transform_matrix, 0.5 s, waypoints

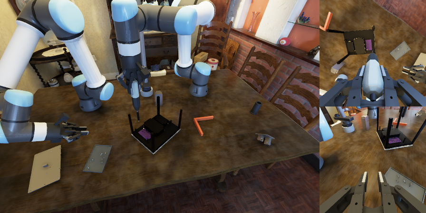R 427 -376 886, -36 73 -58, 91 41 -5, 24. L 442 -91 1112, 0 -1 -100, 50 -86 1, 32. Camera 957 -89 1446, -74 15 -66, 20 98 0
right matrix: -0.201 0.911 -0.361 0.427 0.543 0.411 0.732 -0.376 0.815 -0.049 -0.577 0.886; gripper: 0.024
left matrix: 0.865 0.503 -0.001 0.442 0.503 -0.864 -0.012 -0.091 -0.007 0.010 -1.000 1.112; gripper: 0.032

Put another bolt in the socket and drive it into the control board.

right matrix: -0.258 0.941 -0.221 0.464 0.798 0.336 0.499 -0.455 0.544 -0.047 -0.838 0.864
left matrix: 0.864 0.503 -0.003 0.467 0.503 -0.864 -0.010 -0.065 -0.008 0.007 -1.000 1.023; gripper: 0.023
